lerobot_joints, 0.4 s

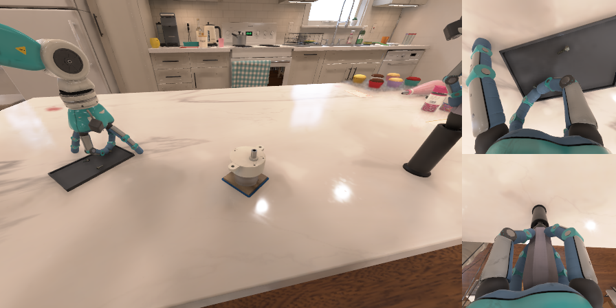R joints 67 90 -70 103 -83 79 -27, 427 -464 161, 0 -1 -100, -58 -82 1, 25, tips 0 -17 122, 20 0 122, 0 21 122, -18 0 122. L joints 73 46 -87 67 -89 68 -150, 557 287 8, 0 1 -100, -99 11 0, 0, tips 0 5 111, 87 0 116, 0 -6 111, -86 0 117. Torso joints 409. Base. Head -5 35. Camera 165 -8 258, 81 -7 -58, -8 -100 0
{"right_j1.pos": 67.2, "right_j2.pos": 90.2, "right_j3.pos": -70.3, "right_j4.pos": 102.8, "right_j5.pos": -83.1, "right_j6.pos": 79.4, "right_j7.pos": -27.0, "right_grip.pos": 20, "right_thumb_x.pos": 0.0, "right_thumb_y.pos": -16.9, "right_thumb_z.pos": 122.3, "right_index_x.pos": 20.0, "right_index_y.pos": 0.0, "right_index_z.pos": 122.4, "right_middle_x.pos": 0.0, "right_middle_y.pos": 21.3, "right_middle_z.pos": 122.0, "right_ring_x.pos": -18.2, "right_ring_y.pos": 0.0, "right_ring_z.pos": 122.3, "left_j1.pos": 73.4, "left_j2.pos": 45.7, "left_j3.pos": -86.5, "left_j4.pos": 67.3, "left_j5.pos": -89.3, "left_j6.pos": 67.9, "left_j7.pos": -149.9, "left_grip.pos": 0, "left_thumb_x.pos": 0.0, "left_thumb_y.pos": 5.2, "left_thumb_z.pos": 110.6, "left_index_x.pos": 86.6, "left_index_y.pos": 0.0, "left_index_z.pos": 115.9, "left_middle_x.pos": 0.0, "left_middle_y.pos": -5.8, "left_middle_z.pos": 110.7, "left_ring_x.pos": -85.8, "left_ring_y.pos": 0.0, "left_ring_z.pos": 116.6, "t1.pos": 409.4, "forward.pos": 0.0, "left.pos": 0.0, "turn_left.pos": 0.0, "pan.pos": -4.9, "tilt.pos": 35.0}

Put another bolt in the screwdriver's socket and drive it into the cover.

{"right_j1.pos": 74.5, "right_j2.pos": 92.3, "right_j3.pos": -65.3, "right_j4.pos": 100.8, "right_j5.pos": -78.0, "right_j6.pos": 90.9, "right_j7.pos": -28.3, "right_grip.pos": 8, "right_thumb_x.pos": 1.0, "right_thumb_y.pos": 12.1, "right_thumb_z.pos": 102.2, "right_index_x.pos": -22.0, "right_index_y.pos": -1.0, "right_index_z.pos": 86.3, "right_middle_x.pos": 3.0, "right_middle_y.pos": -18.7, "right_middle_z.pos": 89.0, "right_ring_x.pos": 20.8, "right_ring_y.pos": -1.0, "right_ring_z.pos": 88.3, "left_j1.pos": 77.4, "left_j2.pos": 50.5, "left_j3.pos": -86.1, "left_j4.pos": 81.6, "left_j5.pos": -90.0, "left_j6.pos": 71.3, "left_j7.pos": -140.4, "left_grip.pos": 0, "left_thumb_x.pos": 0.0, "left_thumb_y.pos": -0.8, "left_thumb_z.pos": 106.6, "left_index_x.pos": 79.8, "left_index_y.pos": 0.0, "left_index_z.pos": 119.7, "left_middle_x.pos": 0.0, "left_middle_y.pos": 3.2, "left_middle_z.pos": 103.7, "left_ring_x.pos": -79.5, "left_ring_y.pos": 0.0, "left_ring_z.pos": 119.8, "t1.pos": 409.7, "forward.pos": 0.0, "left.pos": 0.0, "turn_left.pos": 0.0, "pan.pos": -4.7, "tilt.pos": 35.0}
